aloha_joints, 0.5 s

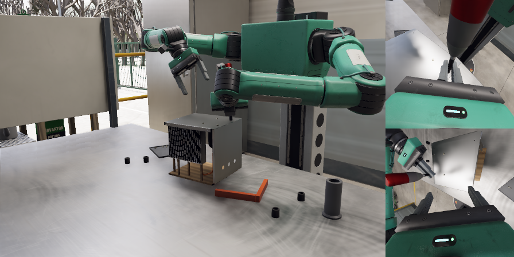R joints 99 46 -93 116 -70 57 45, 509 -63 297, 1 58 -81, 37 -76 -54, 90. L joints 68 38 -70 91 -50 94 100, 502 100 216, -65 -54 -54, -68 73 8, 10. Torso joints 616. Camera 1343 864 438, -64 -73 -24, -75 67 -3
[1.188, 0.655, -1.230, 1.582, -0.868, 1.639, 1.738, 0.09, 1.727, 0.810, -1.615, 2.033, -1.219, 0.998, 0.782, 0.82, 0.616]

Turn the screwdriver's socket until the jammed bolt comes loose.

[1.136, 0.785, -1.199, 1.737, -0.905, 1.350, 1.924, 0.00, 1.726, 0.811, -1.615, 2.031, -1.218, 0.999, 0.780, 0.82, 0.616]
